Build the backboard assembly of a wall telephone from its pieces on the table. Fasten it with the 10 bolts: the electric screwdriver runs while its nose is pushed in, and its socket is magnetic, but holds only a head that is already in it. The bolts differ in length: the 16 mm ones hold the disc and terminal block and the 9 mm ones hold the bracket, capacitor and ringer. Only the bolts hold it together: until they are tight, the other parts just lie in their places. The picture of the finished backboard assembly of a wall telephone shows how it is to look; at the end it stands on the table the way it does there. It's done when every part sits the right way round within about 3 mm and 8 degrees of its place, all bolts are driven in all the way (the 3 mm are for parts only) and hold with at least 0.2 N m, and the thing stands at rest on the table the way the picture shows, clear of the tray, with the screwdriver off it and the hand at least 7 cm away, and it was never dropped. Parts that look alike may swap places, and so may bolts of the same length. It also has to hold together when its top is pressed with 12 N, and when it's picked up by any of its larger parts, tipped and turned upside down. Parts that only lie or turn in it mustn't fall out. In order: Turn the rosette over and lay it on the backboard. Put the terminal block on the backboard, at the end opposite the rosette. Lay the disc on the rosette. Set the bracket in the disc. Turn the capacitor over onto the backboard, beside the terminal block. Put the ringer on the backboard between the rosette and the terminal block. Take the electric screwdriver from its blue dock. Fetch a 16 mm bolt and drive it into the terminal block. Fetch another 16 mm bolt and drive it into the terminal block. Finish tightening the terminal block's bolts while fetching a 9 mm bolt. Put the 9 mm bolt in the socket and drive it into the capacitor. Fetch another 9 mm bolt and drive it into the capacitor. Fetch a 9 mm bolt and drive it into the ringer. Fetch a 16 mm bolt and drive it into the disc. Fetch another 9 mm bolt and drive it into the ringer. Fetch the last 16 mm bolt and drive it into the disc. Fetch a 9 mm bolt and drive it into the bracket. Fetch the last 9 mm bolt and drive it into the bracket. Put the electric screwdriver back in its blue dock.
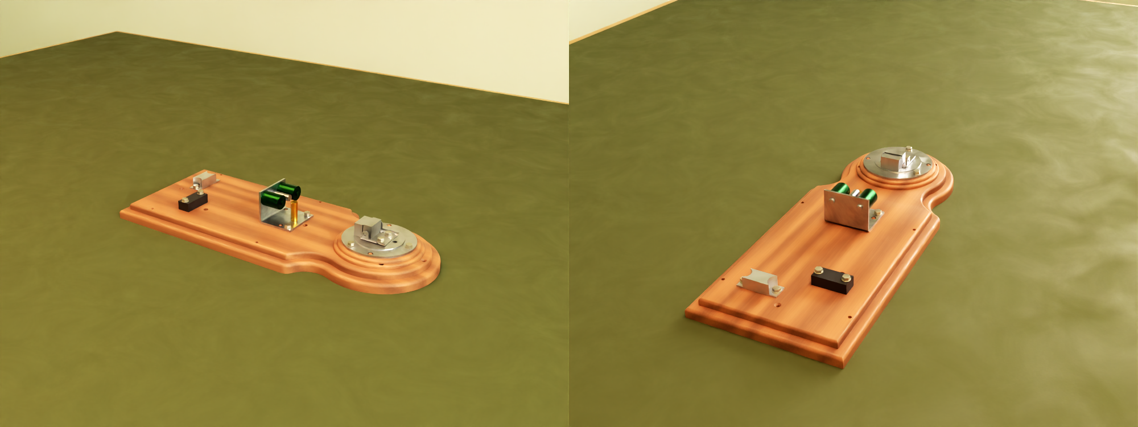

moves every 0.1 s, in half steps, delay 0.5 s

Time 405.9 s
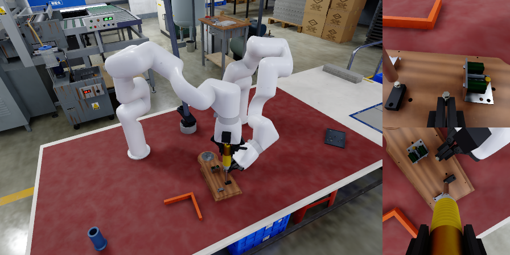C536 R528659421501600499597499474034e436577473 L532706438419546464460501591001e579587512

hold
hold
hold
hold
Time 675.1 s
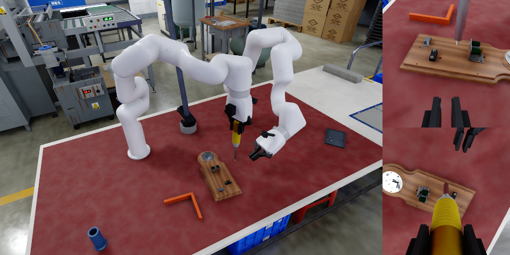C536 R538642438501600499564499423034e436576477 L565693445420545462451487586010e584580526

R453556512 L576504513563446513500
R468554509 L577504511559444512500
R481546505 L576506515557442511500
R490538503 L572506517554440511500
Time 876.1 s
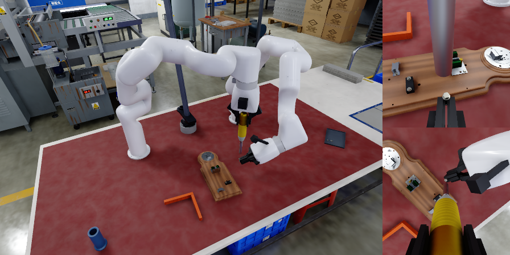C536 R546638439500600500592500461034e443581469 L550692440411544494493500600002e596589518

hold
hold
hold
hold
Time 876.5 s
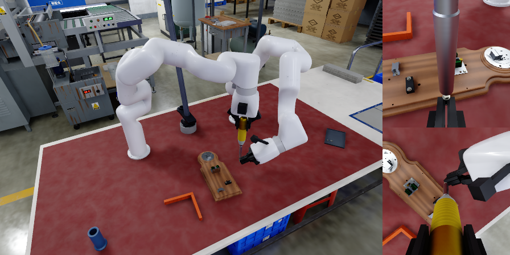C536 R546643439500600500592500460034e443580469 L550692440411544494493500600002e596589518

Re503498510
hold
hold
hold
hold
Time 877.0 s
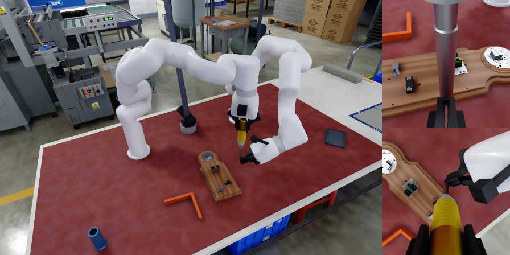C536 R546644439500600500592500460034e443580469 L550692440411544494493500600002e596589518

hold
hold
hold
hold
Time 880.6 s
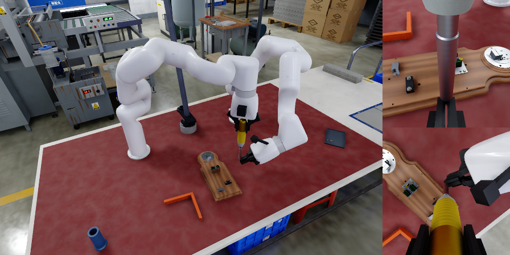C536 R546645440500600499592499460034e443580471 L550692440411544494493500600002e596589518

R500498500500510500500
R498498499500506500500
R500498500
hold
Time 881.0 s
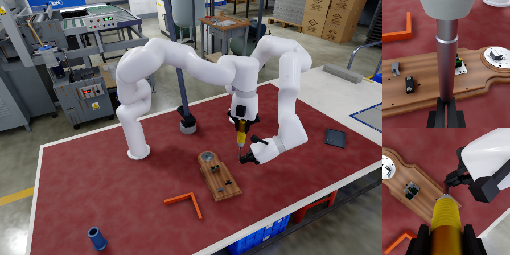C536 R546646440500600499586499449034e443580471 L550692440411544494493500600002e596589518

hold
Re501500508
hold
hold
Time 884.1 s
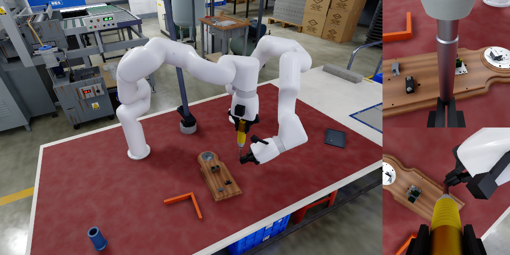C536 R546646440500600499582499443034e444580472 L550692440410544494493500600002e596589518

L556500502
L540500503
L519498502
hold
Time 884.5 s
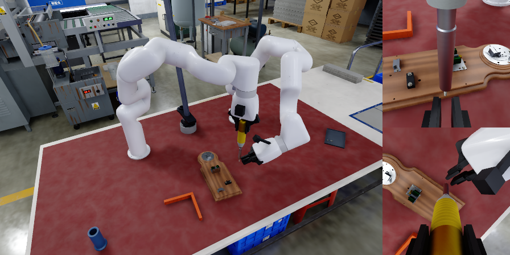C536 R546646440500600498582499443034e444580472 L555692440411544494493500600010e598590519

hold
hold
hold
hold
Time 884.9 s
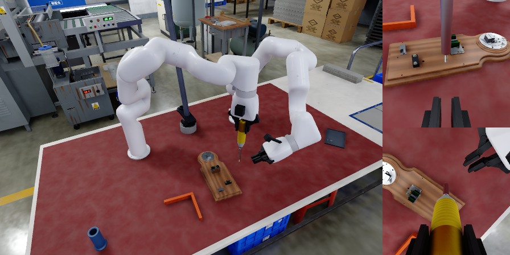C536 R546646440500600498582499443034e444580472 L566692441410544494493500600010e601591519

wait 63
R499498502 L502500501
R485500513 L517502508506498495500
R465502529 L538502516514494491500
R448504546 L561502526525490484500
R434506557 L575504534531488479500
R426510564503500500500 L584504539535484477500
R425510566 L591506542537482475500
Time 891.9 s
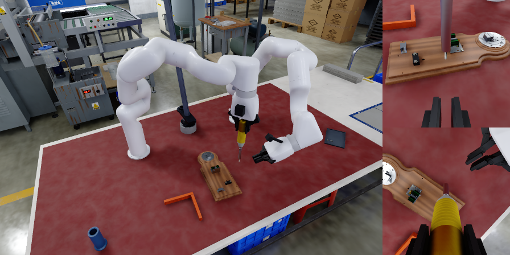C536 R546646440500600498582499443034e443579473 L566692441411544494493499600010e601591520

R425514559 L594504544535482474500
R434516553 L593504546535480474500
R459524531 L590504544533480473500
R483534515 L590504544532478471500
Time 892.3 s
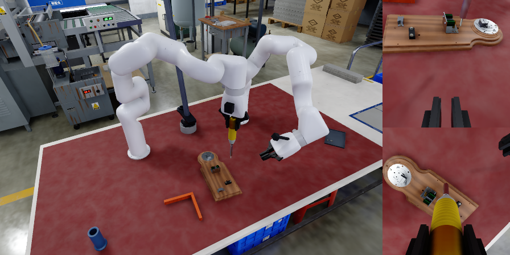C536 R533647451500600499582499443034e429574483 L580693447418557497484482597010e598587523

R496538505 L594502542530476470500
R498534503 L593504543529474472500
R499518502 L592504545526474469500
R500504500 L586506545526474469500
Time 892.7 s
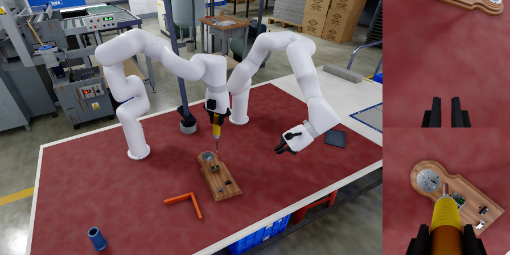C536 R518651463501600499582499443034e416573493 L600694457430571502464462585010e596585526

L589508545524472468500
L594510544521470469500
L599508545520470467500
L594504542517470468500
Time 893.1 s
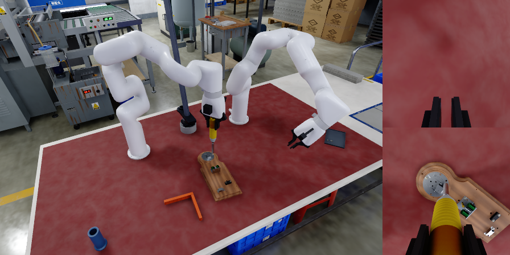C536 R517659464500600500582500443034e417573493 L621695467445584507440455566010e595583529

L595504540515470467500
L593506543515468467500
L589506545513468467500
L590504546508470466500
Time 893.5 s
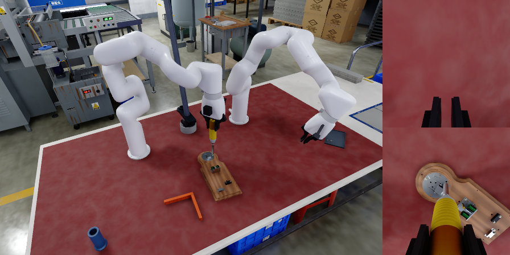C536 R517659464500600500582500443034e417573493 L641696477464592512418462543010e596583529

L579508538507474470500
L559516525505480476500
L536524512504488485500
L515528507
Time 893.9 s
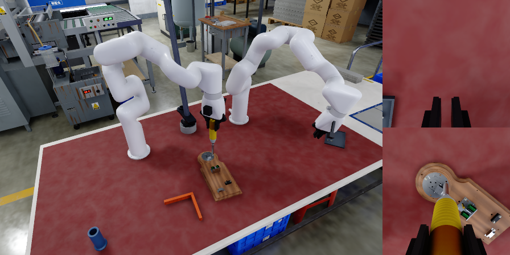C536 R517659464500600500582500443034e417573493 L661697486483597517404480518010e597584529

L502520497500500497500
hold
L501500498
hold
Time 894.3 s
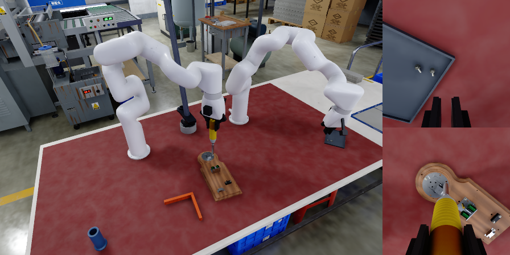C536 R517659464500600500582500443034e417573493 L677699494499598521400499499010e600586528

hold
hold
hold
hold
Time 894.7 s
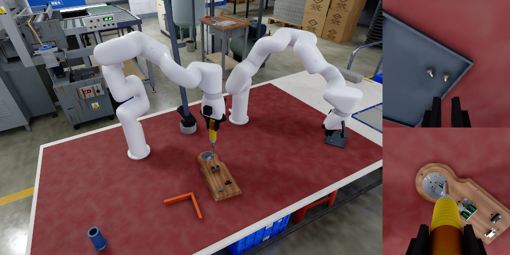C536 R517659464500600500582500443034e417573493 L678703494500598521400501498010e600587527

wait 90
R502500501
R504500501
R504502501
R503502500
hold
R499502502
R500500500
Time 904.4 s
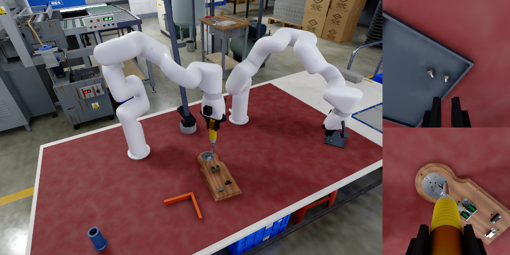C536 R518660464500600500582500443034e417573493 L678703494500598521400501498010e600587527

hold
hold
hold
hold
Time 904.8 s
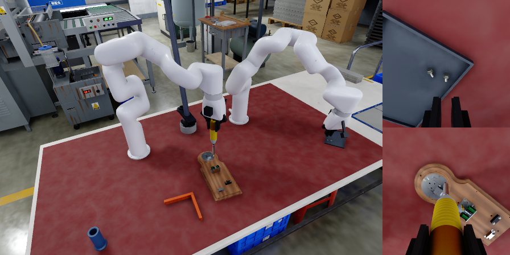C536 R518660464500600500582500443034e418573492 L678703494500598521400501498010e600587527

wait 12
R500498503499500502500
hold
hold
hold
R500502500
R500504500
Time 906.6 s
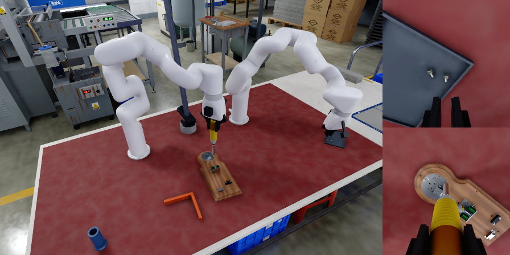C536 R518660464500600500582500443034e418573492 L678703494500598521400501498010e600587527

R500504500
R500502500
R500504500
R500504500
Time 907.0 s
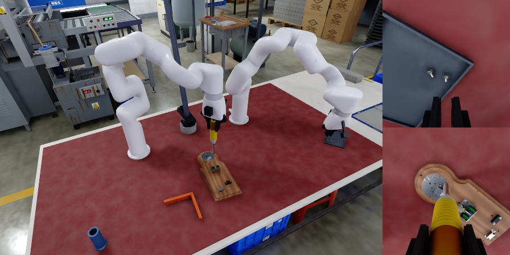C536 R518661465500600499582500443034e418573492 L678703494500598521400501498010e600587527

R500502500
R500502500
R500504500
hold
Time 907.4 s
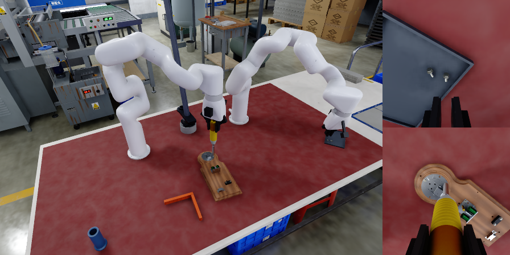C536 R518662465499600499582500443034e418573492 L678703494500598521400501498010e600587527

R499500502
hold
hold
hold
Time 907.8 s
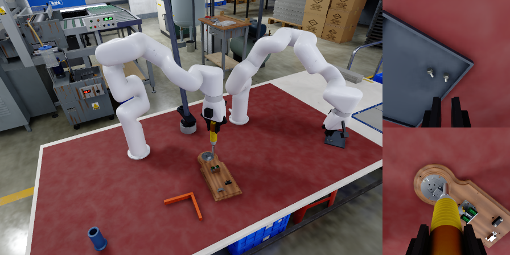C536 R518663465500600499582500443034e419573492 L678703494500598521400501498010e600587527

hold
hold
hold
hold
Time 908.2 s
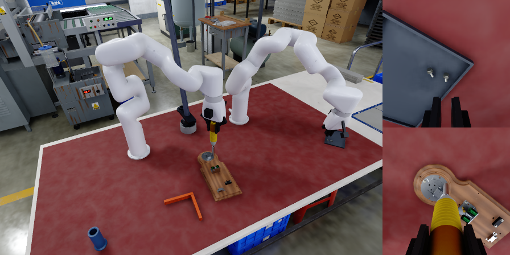C536 R518663465500600499582500443034e419573492 L678703494500598521400501498010e600587527

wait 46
R500500500 L500498500
R500502500 L494488498499502502500
R500506500 L486476495499504504500
R500510500 L461478482497510510500
R500514500 L431490472495518519500
L413496466495524524500
R497510500 L410496466493524525500
L405498466493526525500
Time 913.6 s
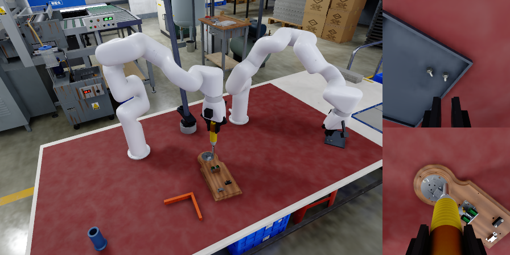C536 R518663465499600499582500443034e419573492 L677701494499598520400500499010e599585528

R497510500 L404498464492526527500
L407498464491524526500
L408498465489524524500
L405498463488524526500
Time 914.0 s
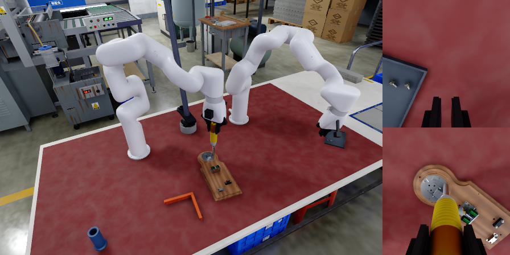C536 R518664465499600499582500443034e419573491 L662698488489598518402486513010e595582530

L405498463486524525500
R498510499 L407496464485524523500
L407496464483524525500
L405498466483522525500
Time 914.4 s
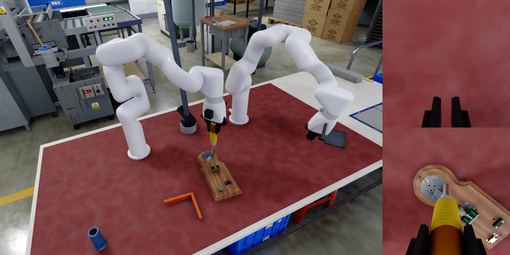C536 R518664465499600499582500443034e419573491 L642698480474595515410470533010e591581531

R499510502 L408498465482520524500
L407496464480522523500
L408496465480520523500
L409496464480520523500
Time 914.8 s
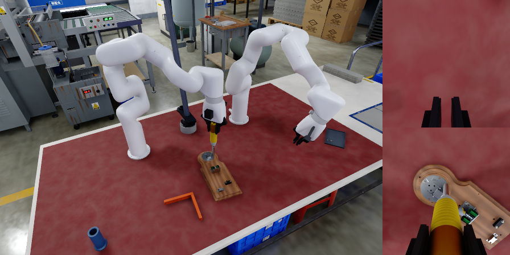C536 R518664465499600499582500443034e419573491 L621697472460591511425460552010e589580531

L407498464479520521500
R497510500 L404498464477520523500
L410498466476518522500
L411498465476516522500
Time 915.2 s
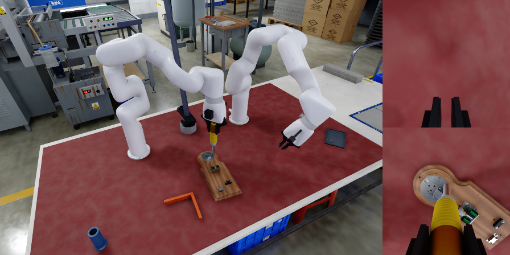C536 R518665465499600499582500443034e420573491 L601697464446584507442457569010e587580530

R498510499 L406496461474516521500
L407498464474516521500
L408496465474514521500
L408496465473512519500
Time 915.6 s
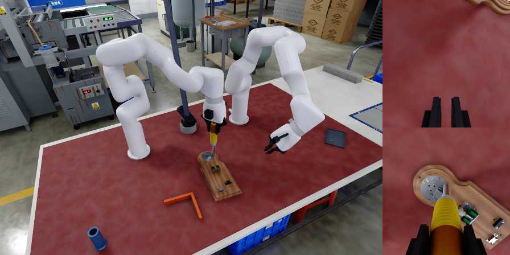C536 R518665465499600499582500443034e419573491 L580696457434575504461461583010e587580527

L411496465471512518500
R499510502 L411498465471512518500
L414498467474510518500
L433506472479508514500
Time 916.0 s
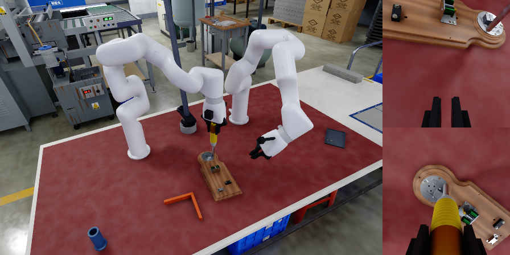C536 R518665465499600499582500443034e420573491 L560695449423564500477473594010e587583523

L458518483486504509500
R498510499 L480530490492500504500
L492538497
L501540498
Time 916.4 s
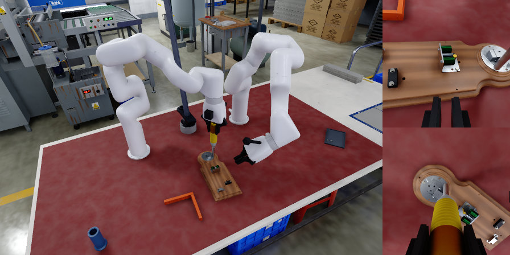C536 R518665465499600499582500443034e420573491 L540695441415553496490491599010e589587517

R497510500 L500534500500500500500
L500522500
L502516501
hold
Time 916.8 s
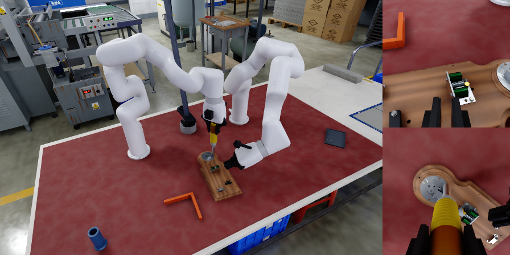C536 R518665465499600499582500443034e420573491 L532699438412547494493500600010e592592511

hold
hold
R500510500
hold
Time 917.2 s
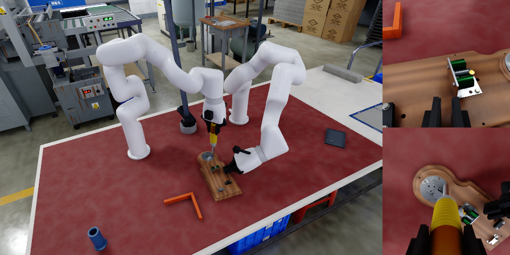C536 R518665465499600499582500443034e420573491 L532705438412547494493500600010e593595508

R497510500
hold
hold
hold
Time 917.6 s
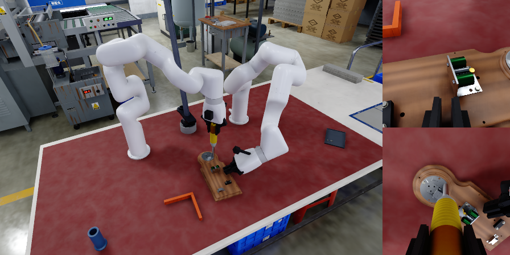C536 R518665465499600499582500443034e420573491 L532706438412547494493500600009e594595508

hold
hold
hold
hold
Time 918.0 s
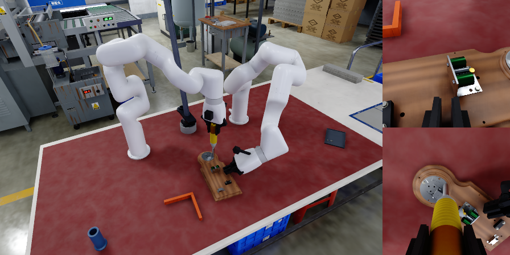C536 R518666465499600499582500443034e420573491 L532706438412547494493500600009e594595508

hold
Re504500511 Le512506501
hold
hold
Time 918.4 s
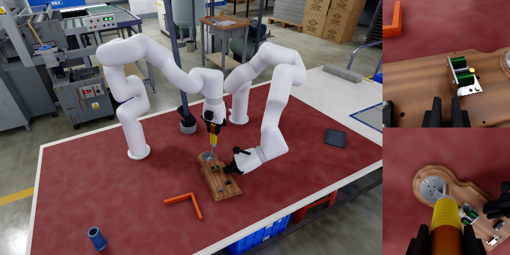C536 R518666465499600499582500443034e420573491 L532706438412547494493500600009e594595508

hold
hold
hold
hold
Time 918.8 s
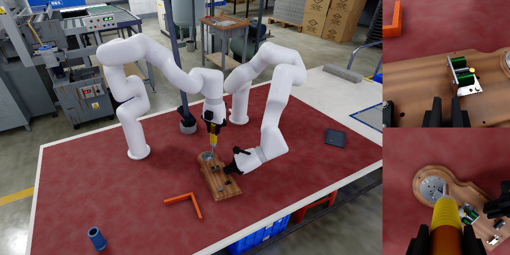C536 R518666465499600499582500443034e420573492 L532706438412547494493500600009e595596508

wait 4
R500504500500498500500
R500496500500494500500
R497492500500494500500
R497490500
R500478500500498500500
R503462500
R501460498
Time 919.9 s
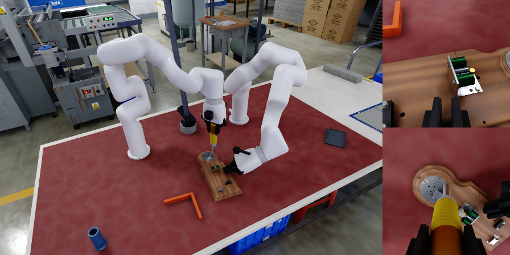C536 R518665465499600499583501444034e420573492 L532706438412547494493500600009e595596508

R500466500
R500476500
R500488500
hold
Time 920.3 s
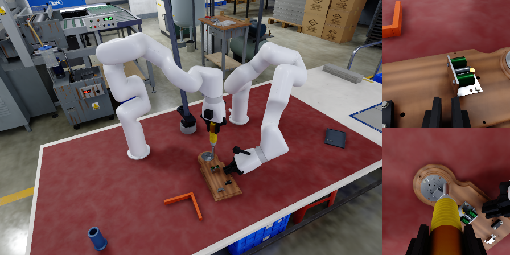C536 R518662465500600499584500446034e419573494 L532706438412547494493500600009e595596508

hold
hold
hold
hold
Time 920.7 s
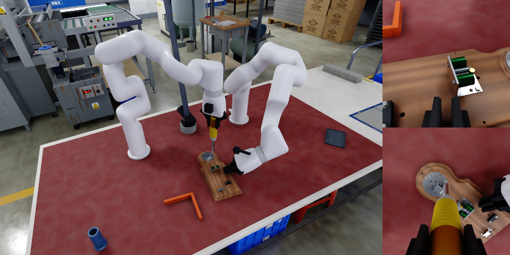C536 R518656465499600499584500446034e417573495 L532706438412547494493500600009e595596508

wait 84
L505496504501498498500
L510482507504498498500
L533476515512494494500
L564484528523490487500
L593494533531486483500
L600496531533486483500
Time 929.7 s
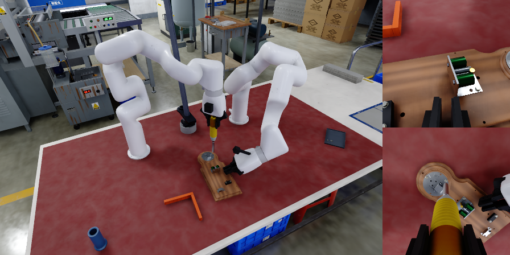C536 R518656465500600499584500446034e418573495 L532706438412547494493500600010e595595509

L601498532533484483500
L603498533532484481500
L605498534532482481500
L605496534533480480500
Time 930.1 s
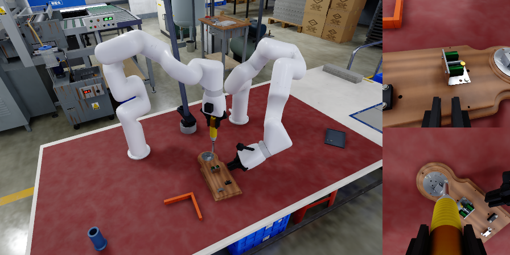C536 R518656465499600499584500446034e418573495 L542702442416554495486489598010e592588516

L602496535530480480500
L602498535529480479500
L602498535529478479500
L602496535530478477500
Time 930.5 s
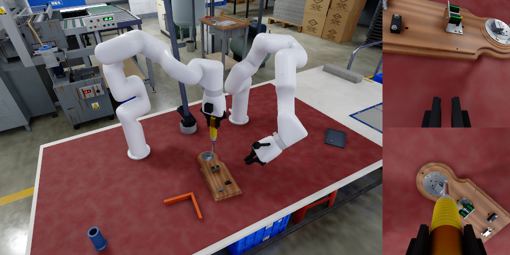C536 R518656465499600499584500446034e418573495 L564701449424565499472468591010e590584522

L600498534527478478500
L598502537524476478500
L601502539523474477500
L601500539523474477500
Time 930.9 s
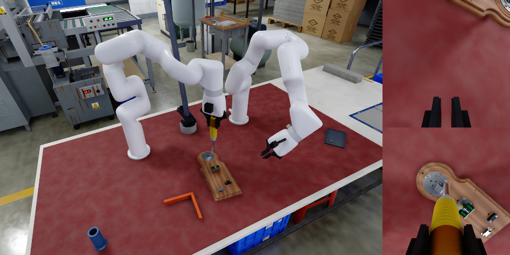C536 R518656465500600499584500446034e418573495 L586701457434575503452456576010e590582526

L602498538523474477500
L599500538521472476500
L596498536519472475500
L599496532518472476500
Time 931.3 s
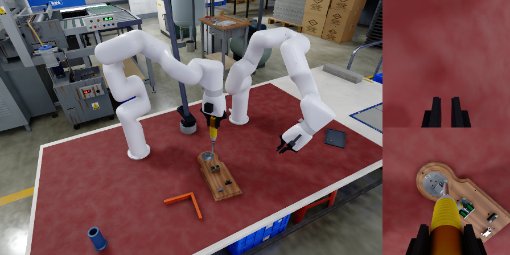C536 R518656465500600499584500446034e418573495 L607701465446584507432452556010e591582528

L601494532517472475500
L603496533515472474500
L603494533513470473500
L601494536512470474500
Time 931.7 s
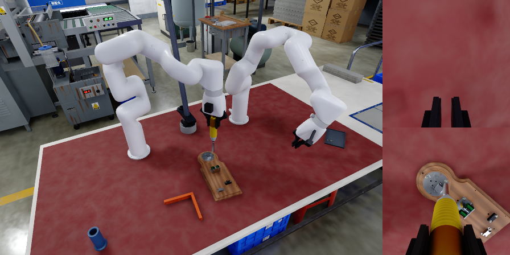C536 R518656465500600499584500446034e418573495 L629700473460591511415458533010e593582528

L597494534511470476500
L599498532509470474500
L590504531508472476500
L572508525506478479500
